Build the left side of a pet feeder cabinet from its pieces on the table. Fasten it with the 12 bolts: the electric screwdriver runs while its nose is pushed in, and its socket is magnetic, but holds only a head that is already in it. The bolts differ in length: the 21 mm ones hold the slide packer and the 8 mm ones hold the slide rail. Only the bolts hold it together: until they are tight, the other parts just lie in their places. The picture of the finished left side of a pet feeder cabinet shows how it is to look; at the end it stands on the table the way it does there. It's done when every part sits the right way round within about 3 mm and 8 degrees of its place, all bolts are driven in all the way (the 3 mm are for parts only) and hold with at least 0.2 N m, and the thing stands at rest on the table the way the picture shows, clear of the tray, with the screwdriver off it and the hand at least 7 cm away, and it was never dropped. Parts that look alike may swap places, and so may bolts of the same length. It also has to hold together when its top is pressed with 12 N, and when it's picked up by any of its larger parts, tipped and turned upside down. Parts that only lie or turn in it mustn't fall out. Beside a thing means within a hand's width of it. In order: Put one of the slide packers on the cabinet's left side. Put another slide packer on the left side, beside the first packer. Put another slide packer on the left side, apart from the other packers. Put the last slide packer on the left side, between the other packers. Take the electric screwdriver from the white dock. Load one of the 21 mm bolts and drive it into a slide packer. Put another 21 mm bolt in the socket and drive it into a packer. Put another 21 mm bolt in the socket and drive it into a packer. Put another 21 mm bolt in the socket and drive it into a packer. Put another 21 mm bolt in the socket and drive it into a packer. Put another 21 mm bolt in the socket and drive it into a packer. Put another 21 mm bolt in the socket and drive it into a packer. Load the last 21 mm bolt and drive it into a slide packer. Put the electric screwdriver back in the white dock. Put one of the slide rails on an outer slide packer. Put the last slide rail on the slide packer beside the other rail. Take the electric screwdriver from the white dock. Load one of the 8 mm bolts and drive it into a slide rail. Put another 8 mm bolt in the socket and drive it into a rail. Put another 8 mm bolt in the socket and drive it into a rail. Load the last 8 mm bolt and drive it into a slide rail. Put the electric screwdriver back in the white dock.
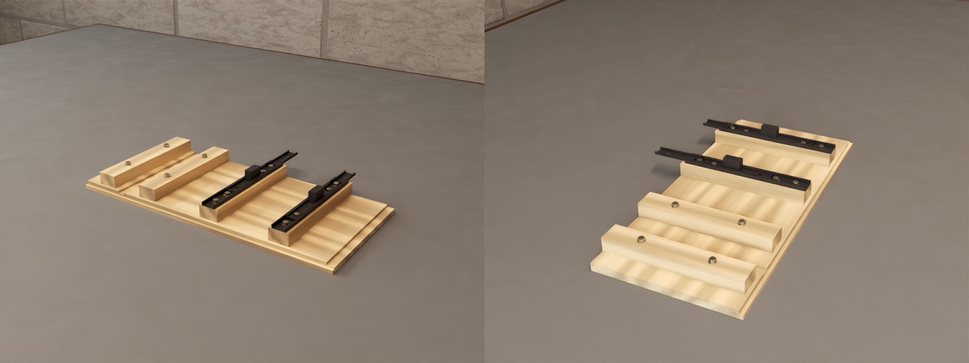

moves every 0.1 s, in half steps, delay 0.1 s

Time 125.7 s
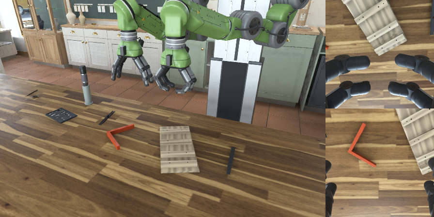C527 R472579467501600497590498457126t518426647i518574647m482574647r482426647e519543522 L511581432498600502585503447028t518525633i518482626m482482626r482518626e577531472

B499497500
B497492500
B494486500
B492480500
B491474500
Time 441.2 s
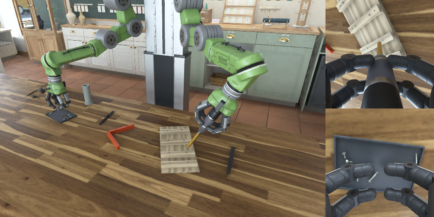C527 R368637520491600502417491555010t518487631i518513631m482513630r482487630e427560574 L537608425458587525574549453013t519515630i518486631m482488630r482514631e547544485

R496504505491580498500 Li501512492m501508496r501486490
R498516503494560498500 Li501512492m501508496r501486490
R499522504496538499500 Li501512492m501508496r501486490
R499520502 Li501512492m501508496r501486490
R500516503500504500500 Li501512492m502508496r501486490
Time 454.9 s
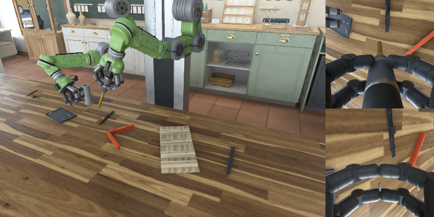C527 R397628516563570466565429475000t518493629i518506628m482507629r482493629e423578576 L438592484459588522584547471012t519514630i518487630m482489630r482514631e513563524

R505504491436444513500 L424484547
R504502488435446515500e482510491 L437484542500496500500
R507500485432446515500 L451486533
R508500481429448515500 L463488524502498501500
R509498479432454515500 L478492515502498501500
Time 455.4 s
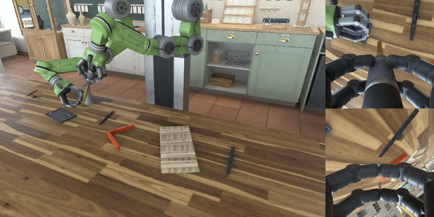C527 R397628512574557465567444549000t518493629i518506628m482507629r482493629e419581574 L419589495459589521585546475012t519514630i518487630m482489630r482514631e503560524

R508496481438460514500 L488494509
R508496483447468512500e487506490
R508496486456474511500
R506496489467482510500
R505496494477488507500
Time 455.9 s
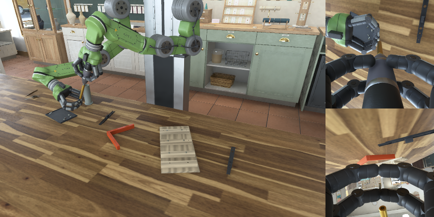C527 R399628506581547464546487588000t518493629i518506628m482507629r482493629e416584571 L415588497458588522585546476012t519514630i518487630m482489630r482514631e501560524

R502496497486492504500
R503498500
hold
hold
hold
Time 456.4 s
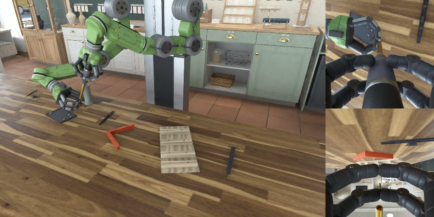C527 R400627505581546464541499591000t518493629i518506628m482507629r482493629e415585571 L415588497458588522585546476012t519514630i518487630m482489630r482514631e501560524

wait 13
L502498501500498500500t499495497
L503498500504490498500i500509495m500508495r500489494
L503498500508480496500t499496497e495510496
L504498498513470493500m500507495e492516494
L503500500517464491500t500496498i500508496r500490495
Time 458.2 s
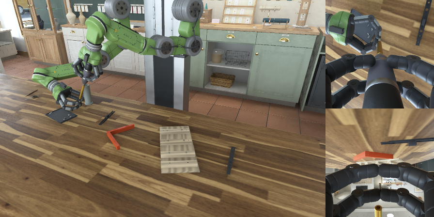C527 R400628505581546464541499591000t518493629i518506628m482507629r482493629e415585571 L415588497458588521588545486012t519515630i518487630m482489630r482514631e501560524

L503500500515468491500
L503500500511476493500m500507496
hold
L504496501503496500500
L504496501
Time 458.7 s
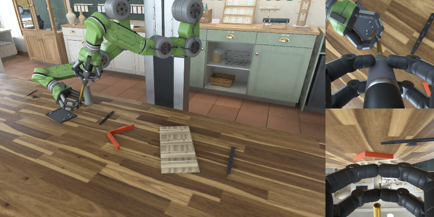C527 R400627505581546464541499591000t518493629i518506628m482507629r482493629e415586571 L415589496459588521591540509012t519515630i518487630m482489630r482514631e500560524

hold
hold
Li500507496
Lm500506496
hold
Lr500491495
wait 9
R503496500
R504492498
R505490494
R506488492e498490496
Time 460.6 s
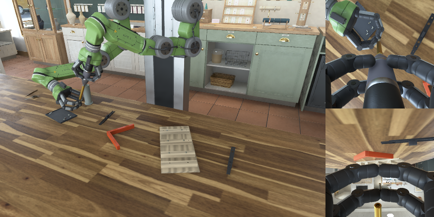C527 R400627505581546464541499591000t518493629i518506628m482507629r482493629e415586571 L415589496458588522591540509012t519515630i518487630m482489630r482514631e500560524

R508486493
R507486498
R507490501
R506490499
R506492499
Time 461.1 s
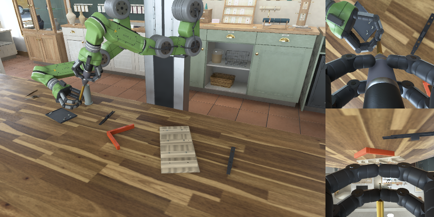C527 R401624504581546464541499591000t518493629i518506628m482507629r482493629e416584570 L415589496458588522591540509012t519515630i518487630m482489630r482514631e501560524

R506494499
hold
R503496502
Rr500503498
R502496501
